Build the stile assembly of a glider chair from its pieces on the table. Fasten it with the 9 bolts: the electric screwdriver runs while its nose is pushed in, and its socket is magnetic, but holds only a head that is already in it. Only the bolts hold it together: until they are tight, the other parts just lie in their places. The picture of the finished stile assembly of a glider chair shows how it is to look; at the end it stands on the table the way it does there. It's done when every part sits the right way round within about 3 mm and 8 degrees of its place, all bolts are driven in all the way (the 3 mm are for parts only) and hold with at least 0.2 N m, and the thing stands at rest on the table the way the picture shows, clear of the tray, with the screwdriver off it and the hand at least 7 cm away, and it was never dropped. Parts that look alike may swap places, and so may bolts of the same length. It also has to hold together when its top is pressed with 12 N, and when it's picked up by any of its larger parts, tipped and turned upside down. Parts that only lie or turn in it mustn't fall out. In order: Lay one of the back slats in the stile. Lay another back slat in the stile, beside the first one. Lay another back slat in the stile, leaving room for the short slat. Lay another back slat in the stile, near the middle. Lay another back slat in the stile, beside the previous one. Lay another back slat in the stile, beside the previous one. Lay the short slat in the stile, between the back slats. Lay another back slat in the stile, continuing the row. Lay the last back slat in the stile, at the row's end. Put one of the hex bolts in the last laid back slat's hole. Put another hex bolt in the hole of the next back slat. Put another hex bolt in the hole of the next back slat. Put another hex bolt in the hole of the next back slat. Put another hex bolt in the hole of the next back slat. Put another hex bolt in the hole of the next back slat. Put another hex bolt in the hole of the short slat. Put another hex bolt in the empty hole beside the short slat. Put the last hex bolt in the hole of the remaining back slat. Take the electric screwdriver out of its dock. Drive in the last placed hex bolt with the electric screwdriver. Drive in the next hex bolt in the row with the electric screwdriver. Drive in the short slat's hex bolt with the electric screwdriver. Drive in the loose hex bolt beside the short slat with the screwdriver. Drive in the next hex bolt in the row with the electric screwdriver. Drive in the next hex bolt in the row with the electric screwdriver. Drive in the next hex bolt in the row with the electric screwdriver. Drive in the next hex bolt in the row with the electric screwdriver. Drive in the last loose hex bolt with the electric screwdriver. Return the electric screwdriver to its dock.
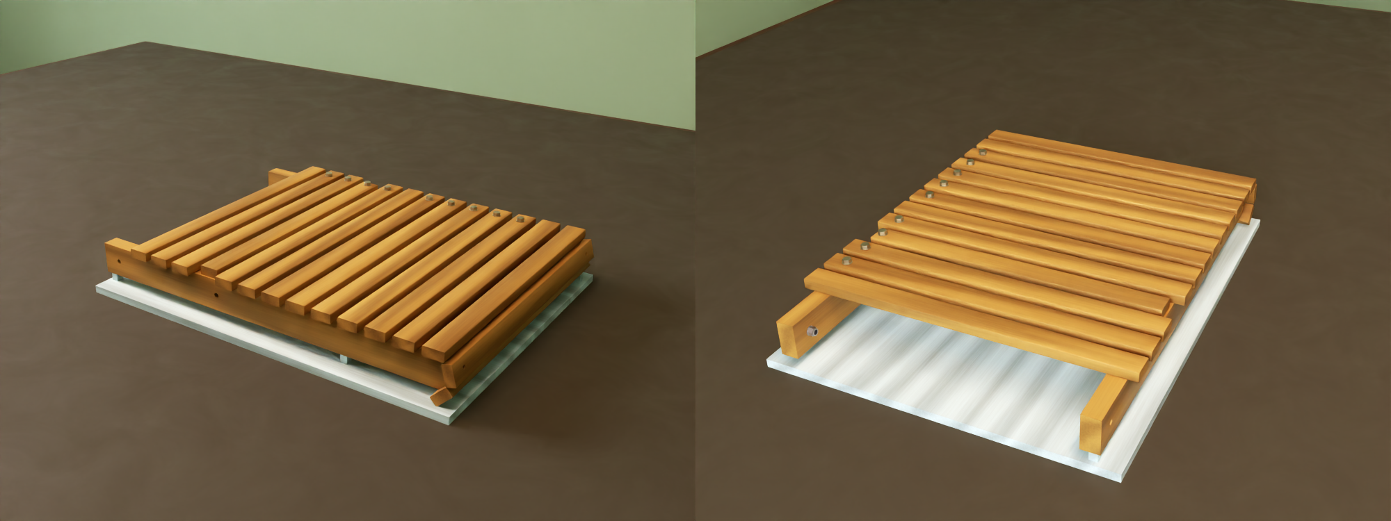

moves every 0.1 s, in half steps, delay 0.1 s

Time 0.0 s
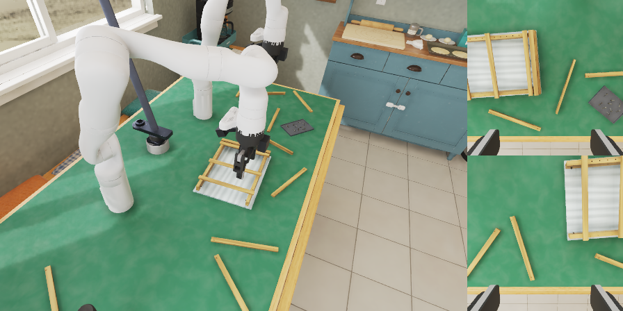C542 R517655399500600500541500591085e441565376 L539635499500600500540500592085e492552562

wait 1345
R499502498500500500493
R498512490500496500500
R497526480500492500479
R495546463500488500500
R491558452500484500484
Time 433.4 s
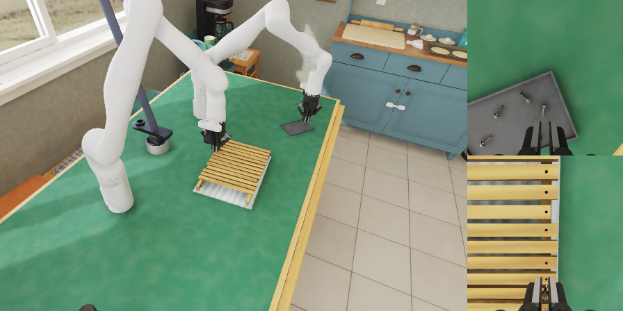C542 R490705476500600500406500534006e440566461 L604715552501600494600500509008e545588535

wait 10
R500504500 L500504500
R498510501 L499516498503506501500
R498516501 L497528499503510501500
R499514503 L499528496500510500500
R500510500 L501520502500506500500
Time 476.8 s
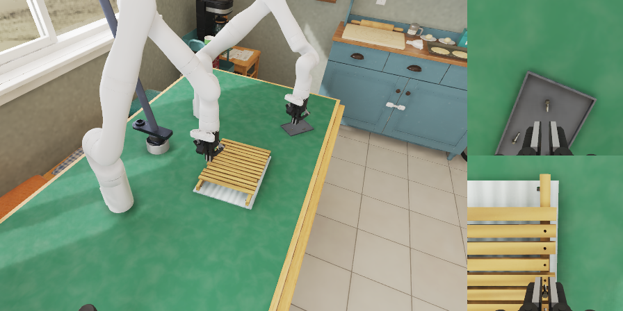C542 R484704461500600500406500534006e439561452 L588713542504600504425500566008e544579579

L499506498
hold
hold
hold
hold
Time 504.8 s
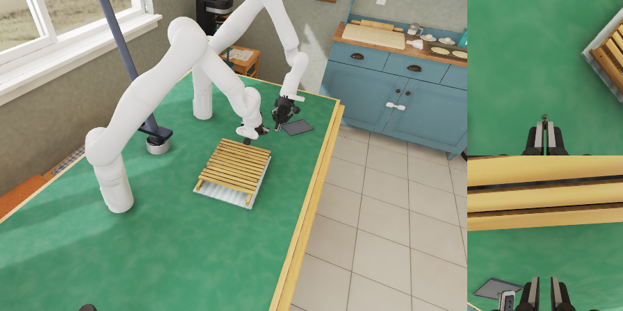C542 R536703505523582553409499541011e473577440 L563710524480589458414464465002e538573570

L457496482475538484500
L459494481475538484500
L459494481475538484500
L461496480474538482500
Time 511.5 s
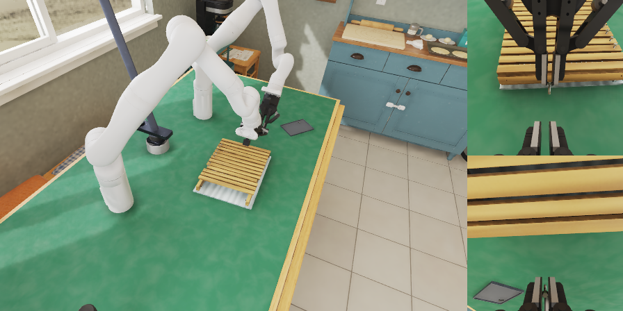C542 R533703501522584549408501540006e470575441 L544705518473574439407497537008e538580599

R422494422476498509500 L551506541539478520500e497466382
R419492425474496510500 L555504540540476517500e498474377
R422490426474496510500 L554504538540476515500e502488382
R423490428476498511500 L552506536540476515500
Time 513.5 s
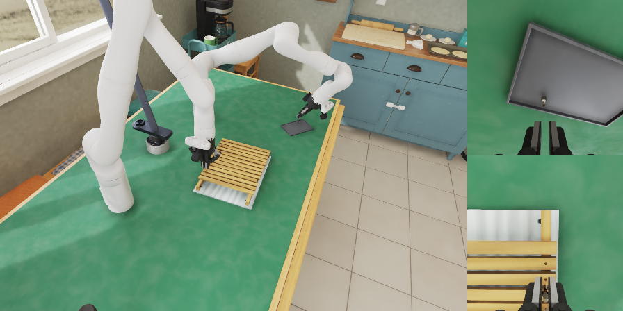C542 R481705451501600500406501533006e438559447 L597714558465588532434500425008e556606530

hold
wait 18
R500502500 L501502502
R500508500 L499514503
R498516501 L497526503500498500500
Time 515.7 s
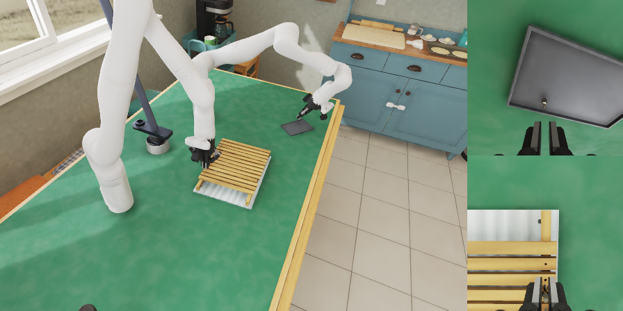C542 R481705451501600500406501533006e438559447 L597715558465588532433501426008e556606530

R498516501 L497528503
R501510502 L499518503
R503506501 L500512500
R503504501 L500510500
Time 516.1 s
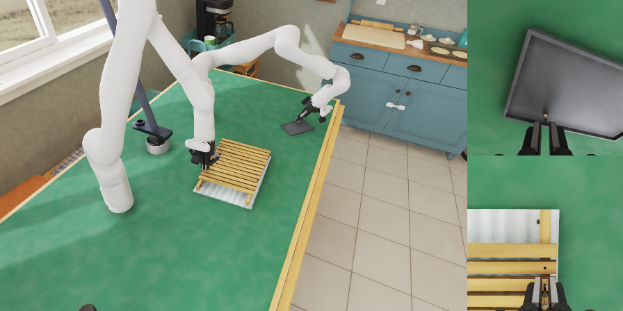C542 R481708451501600500406501533006e440561448 L597719559465588532434501425008e557608530

R501504502 L500506500
R501506502
hold
hold
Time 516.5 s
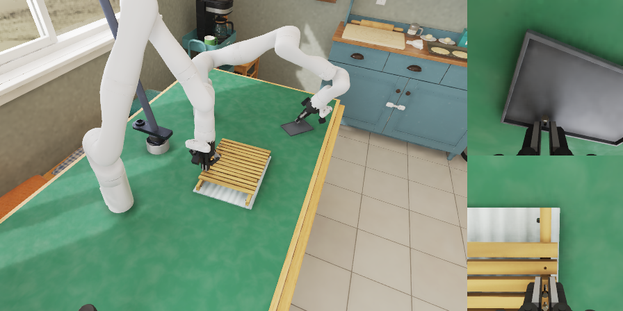C542 R481709452501600500406501533006e441561449 L597721559465588532434501425008e558609530

hold
hold
Le508496521
Le508496521
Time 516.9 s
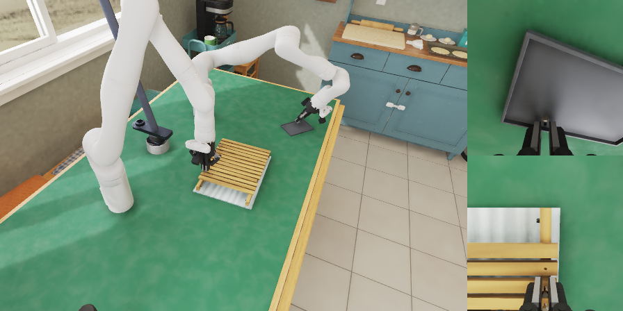C542 R481709452501600500406501533006e442561449 L597721559465588532434501425008e558609530

Le506498517
Le505498515
Le505498515
L500502500500500500503
R500502500 L500502500500500500503
R500506500 L500502500500500500503
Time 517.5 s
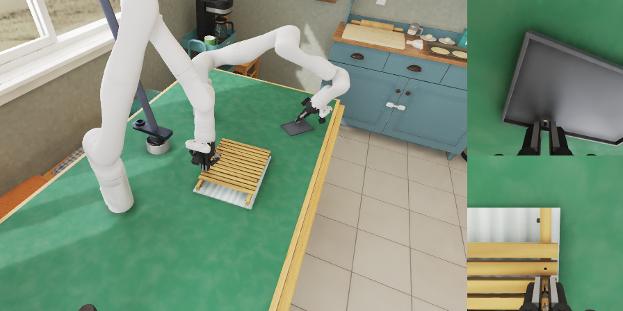C542 R481709452501600500406501533006e442561449 L597721559465588532434501425008e558609530

R500508500 L500502500500500500495
R500508500501502502505 L500502500
hold
R500502500500500500500
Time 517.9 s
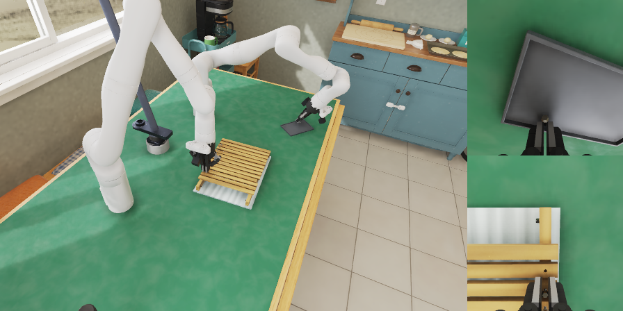C542 R481710452500600500406500534006e443562449 L597721559465588532434501425002e558609530

hold
L500502500500500500497
hold
hold
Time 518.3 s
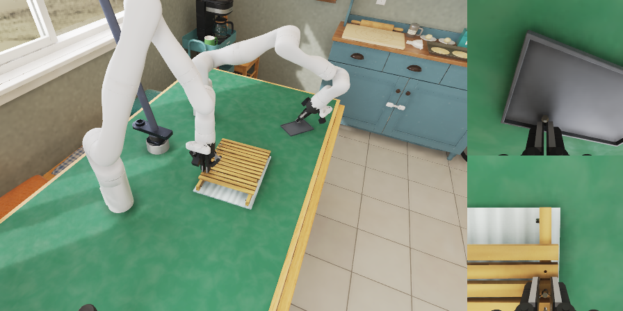C542 R481711452500600500406500534011e443562450 L597721559465588532434501425002e558609530

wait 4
Le511490541
Le511490541
Le511490541
Le511490541
hold
hold
R500496500 L498496501
R499482498 L498478501
R500470500 L498462501
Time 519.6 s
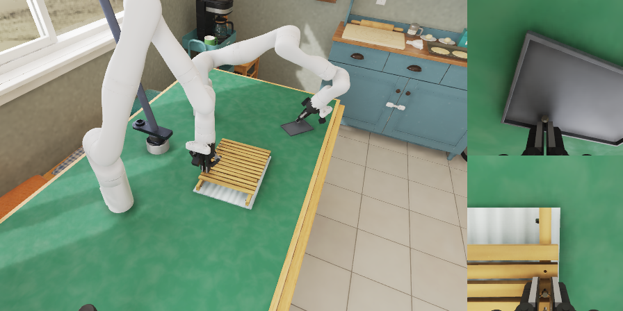C542 R481710452500600500406500534011e443562449 L597721559465588532434501425002e558609530

R500470500 L502456499
R506476504502500499500 L494466496496502501500
R520486518506500498500 L482480485491510503500
R536492536513502495500 L466490472482518502500
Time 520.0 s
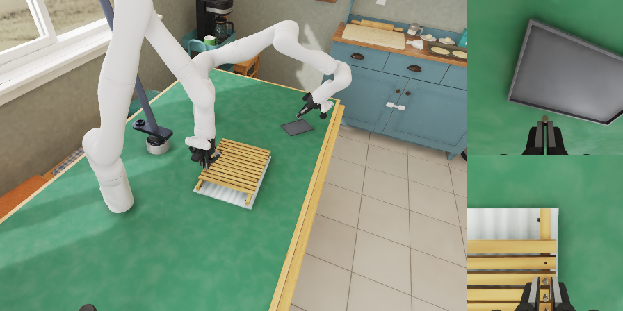C542 R481705452500600500406500534011e438559447 L597714559465588532433501425002e556604531

R557494556521502492500 L443494455471530502500
R574490569526504489500 L430490443462540501500
R582488574529504487500 L423490435460546500500
R584488573532504488500 L418490434459546498500
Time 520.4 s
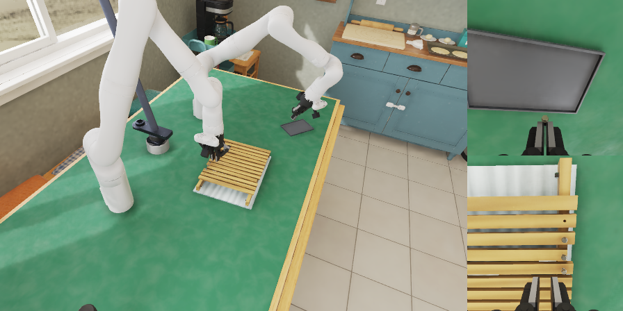C542 R493703463506599513406501535011e442560444 L586711550469593520420486442002e547590535

R582490574534504488500 L418488434459546494500
R581490575534502488500 L420486433461546491500e439432544
R581490570532502488500 L420488433462548490500
R582486568531504486500 L424486436462546490500
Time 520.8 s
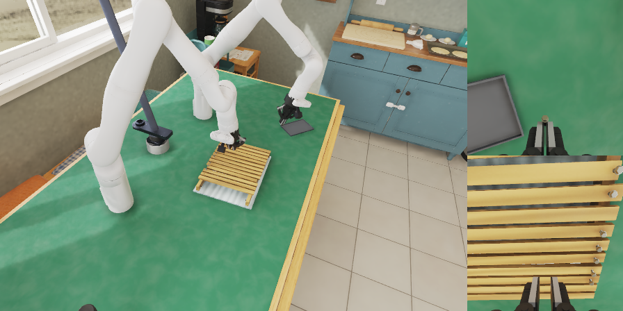C542 R509701478515593534407501537011e453563438 L569710536476597502405477479002e535575543

R579488569532504488500 L425488440465544487500
R576490568530504489500 L427488441467542485500
R571498566528504490500 L430492443469540484500
R564506564524502491500 L435494445471538485500
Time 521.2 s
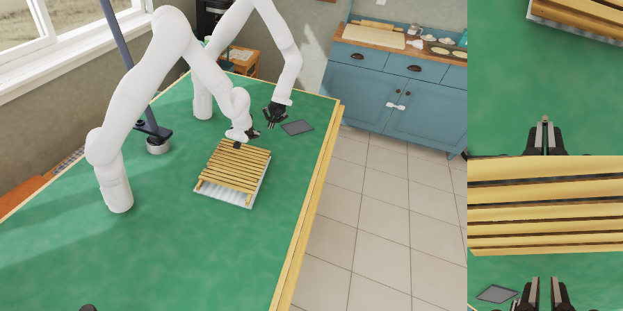C542 R526698493523582552408500540011e466570431 L553707523483597485402485517002e525565553

R545518547517502494500 L448502457476530487500
R525524533 L469508473484518491500
R508522516 L487508488
L496504495
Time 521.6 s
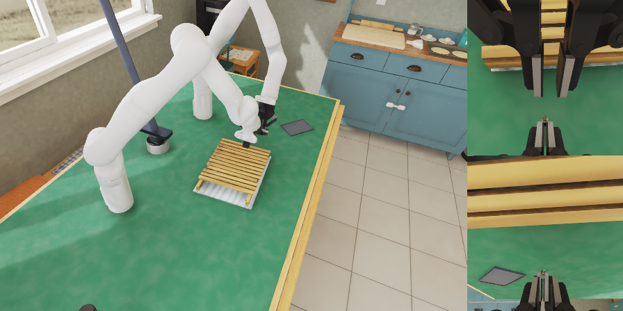C542 R535701503527575561409499541011e477579426 L542707514488595473408499539002e522563560

R502502499 L500502500498500501500
hold
hold
hold
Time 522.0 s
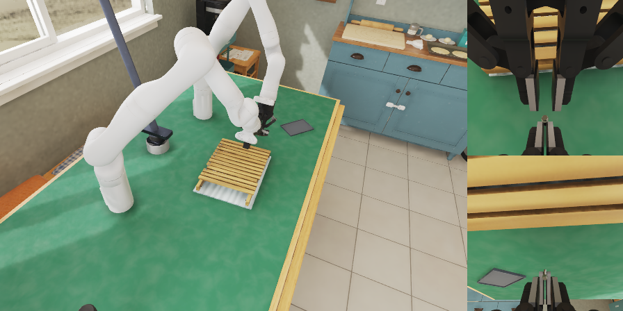C542 R536703504527574561409499541011e479580426 L541708513488595472408500540002e523563561

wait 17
R501504502
R505512507502498499500
R506520511
R506522511
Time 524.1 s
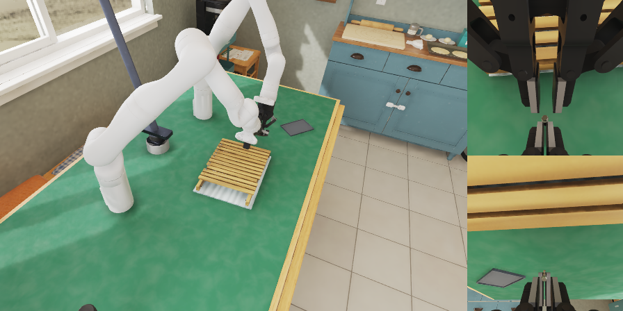C542 R536704505527574562408500540011e480581425 L541708513487595472408500540002e523563561

R504516511
R505512507
R501506504
R501502502
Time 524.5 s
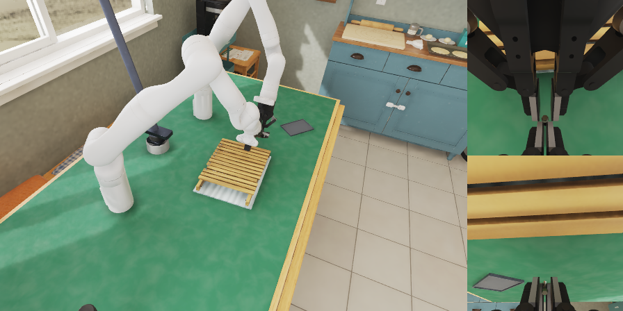C542 R537708507527574562408499540011e483585425 L541708513487595472408500540002e523563561

R500502500500500500496
hold
hold
hold
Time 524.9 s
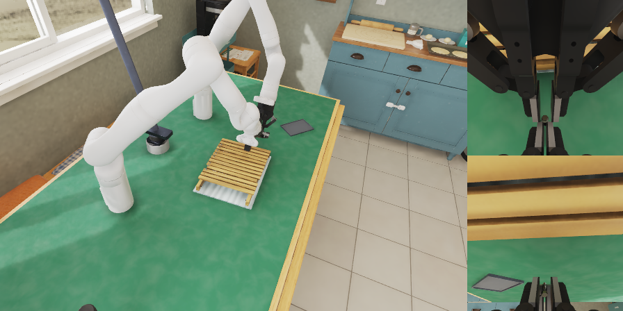C542 R537708507527574562408499540011e483585425 L541708513488595472408500540002e523563561

hold
hold
hold
hold
hold
hold
R500500500
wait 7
L500500500500500500503
hold
hold
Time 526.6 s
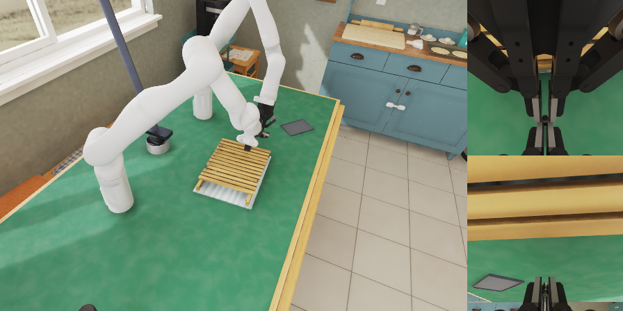C542 R537708507527574562408499540006e483585425 L541708513487595472408500540008e523563561

hold
L500498500
L501488504
R499498498 L503476508
R495486491 L503470509
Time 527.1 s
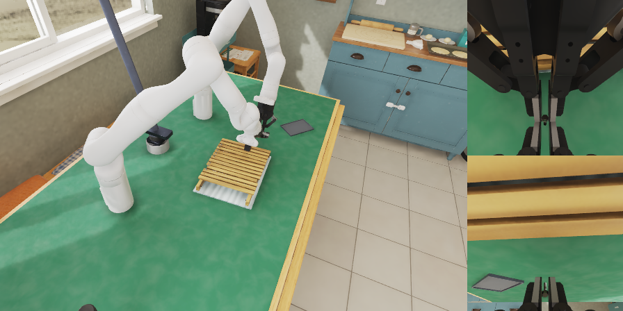C542 R537708507527574562408499540006e483585425 L541707514487595472408500540008e522563561

R489472481 L501472508
R474468463494500502500 L502470506504496501500
R450478446487500505500 L504464505508492499500
R434486437481498507500 L506448504512488498500
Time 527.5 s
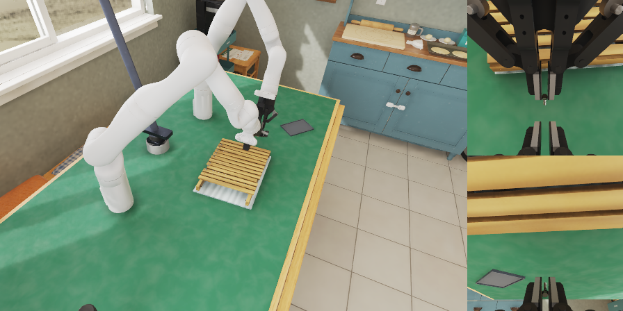C542 R535704503526575561408500540006e479580424 L542701515488595472408500539008e516559562

R429492428477498508500 L510432505516484498500
R426494427476496509500 L512422504518482498500
R429494428476496509500 L511422507520482497500
R428498426476496511500 L511418507520480497500
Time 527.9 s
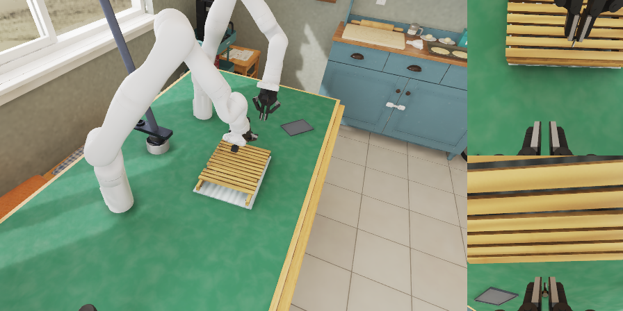C542 R520701488522584550408501539006e464569429 L543688516492598481404498528008e502554560

R428500424476498511500 L512414504519480495500
R426498425476498509500 L513416502519480495500
R426494427476496509500 L512424504518482496500
R426492427476496511500 L510442503514486497500
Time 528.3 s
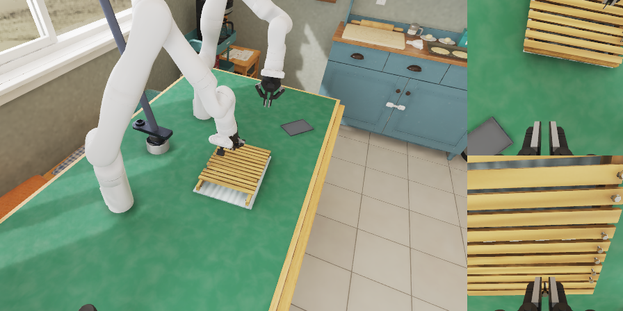C542 R505700473516592536407501537006e451561432 L546670517497600493401498514008e490551560

R429490428476498511500 L506460504509490497500
R428492426476498511500 L503480501
R430494425476496511500
R437508433478496510500
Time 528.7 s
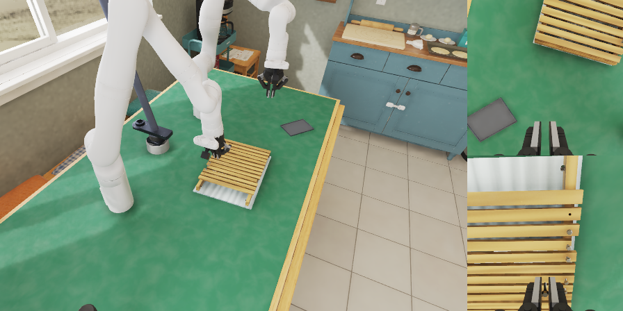C542 R490698458509597521407501535006e439556434 L547661518500600500400500506008e487551560

R448522446481496507500 L500500500502500499500
R467532467489498504500 L500500500
R488534485
R499524496
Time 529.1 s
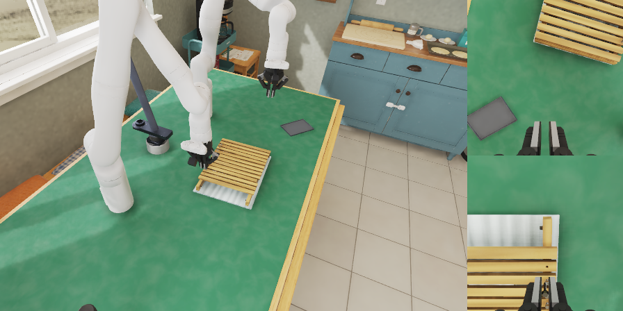C542 R480702446504599510406500533006e436555435 L547661518500600501400500506008e488551560

hold
hold
hold
hold
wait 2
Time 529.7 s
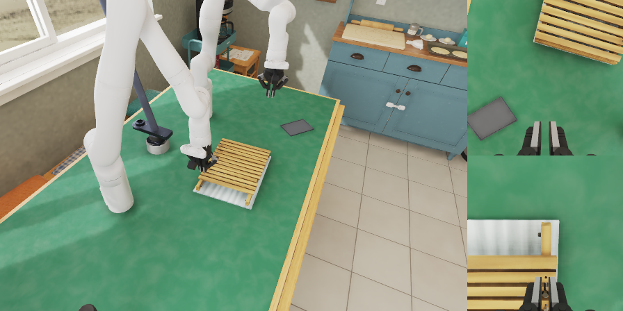C542 R479705446503600509406500533006e439557436 L547661518500600501400500506008e488551560

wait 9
R501504502
R499512503504500499500
R499516503
R498514501504500499500
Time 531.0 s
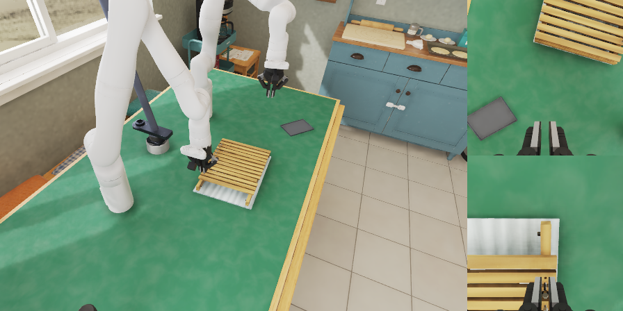C542 R479706446504599511406500533006e440557436 L547661518500600501400500506008e488551560

R499510503
hold
R501504502502500499500
R501504502
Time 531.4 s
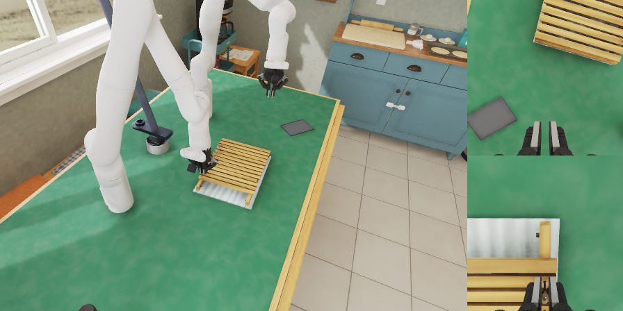C542 R479708447504599512406500533006e442558435 L547661518500600501400500506008e488551560

R500504500
R502504499
hold
hold
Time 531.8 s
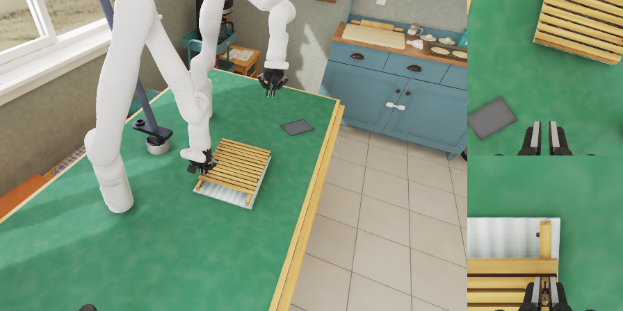C542 R480709447505599513406500533006e443558434 L547661518500600501400500506008e488551560

hold
hold
hold
hold
hold
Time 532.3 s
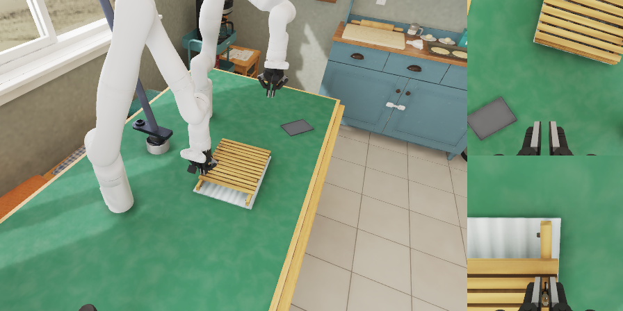C542 R480709447505599513406500533006e443558434 L547661518500600501400500506008e488551560

hold
hold
R498500501
R498494501
R497486499
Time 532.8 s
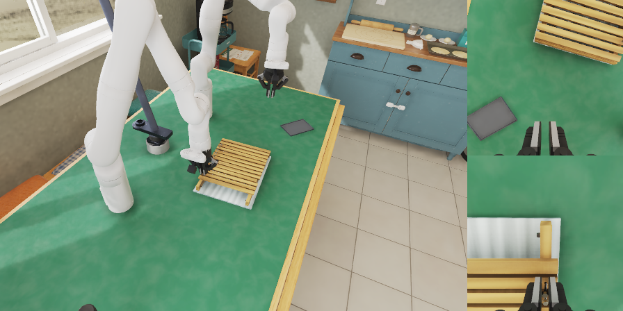C542 R480709447504599513406500533006e443558434 L547661518500600501400500506008e488551560

R501480496
R501484496
R499492498
hold
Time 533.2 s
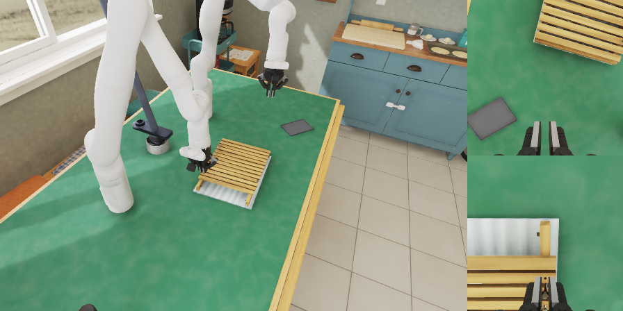C542 R479706446505599513406500533006e440557433 L547661518500600501400500506008e488551560

hold
R500500500
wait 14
R500502500497500499500
R501508502494500496500
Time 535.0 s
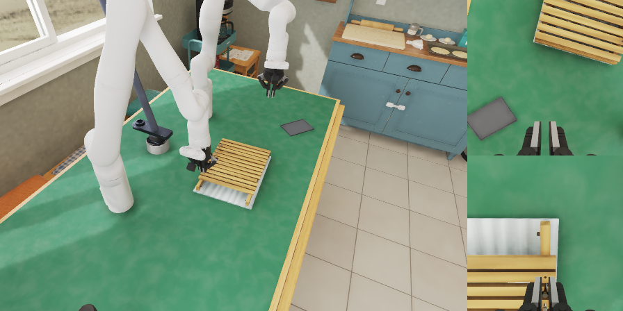C542 R479705446505599512406500533006e439556433 L547661518500600501400500506008e488551560

R499512503492502496500
R499512504492502496500
R501510502494500496500
R501508502
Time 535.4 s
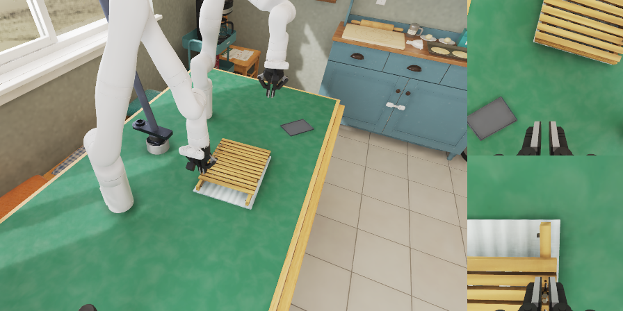C542 R479708447507599507406504534006e439557437 L547661518500600501400500506008e488551560

hold
R501504502
R500504500
R500506500
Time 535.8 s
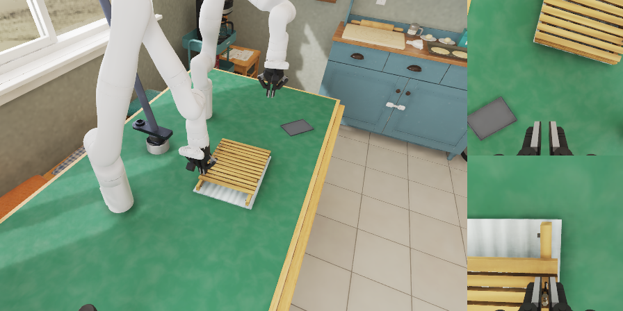C542 R479709447508599507406505534006e440558439 L547661518500600501400500506008e488551560

R500504500
hold
hold
hold
